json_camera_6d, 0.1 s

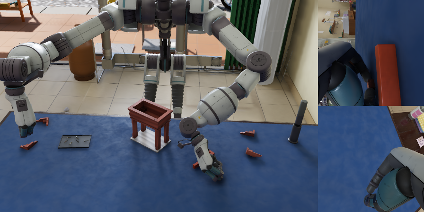R -516 91 1262, -34 58 74, 43 80 -43, 0, tips 21 46 153, 25 71 155, 8 55 93. L 279 297 1431, 78 58 23, 11 -49 86, 5, tips 24 -38 132, 27 -73 135, 8 -54 89. Base. Camera 1803, 0 -83 -55
{"right": {"position": [-0.516, 0.091, 1.262], "rotation": [0.839, -0.172, 0.517, 0.426, 0.798, -0.426], "gripper": 0.000, "thumb": [0.021, 0.046, 0.153], "index": [0.025, 0.071, 0.155], "middle": [0.008, 0.055, 0.093]}, "left": {"position": [0.279, 0.297, 1.431], "rotation": [-0.614, 0.649, 0.449, 0.112, -0.492, 0.863], "gripper": 0.005, "thumb": [0.024, -0.038, 0.132], "index": [0.027, -0.073, 0.135], "middle": [0.008, -0.054, 0.089]}, "base": [0.000, 0.000, 0.000]}

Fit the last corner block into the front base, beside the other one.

{"right": {"position": [-0.516, 0.091, 1.262], "rotation": [0.839, -0.172, 0.517, 0.426, 0.798, -0.426], "gripper": 0.000, "thumb": [0.021, 0.046, 0.153], "index": [0.025, 0.071, 0.155], "middle": [0.008, 0.054, 0.094]}, "left": {"position": [0.279, 0.294, 1.429], "rotation": [-0.614, 0.649, 0.450, 0.112, -0.493, 0.863], "gripper": 0.000, "thumb": [0.025, -0.043, 0.131], "index": [0.028, -0.068, 0.134], "middle": [0.009, -0.054, 0.085]}, "base": [0.000, 0.000, 0.000]}
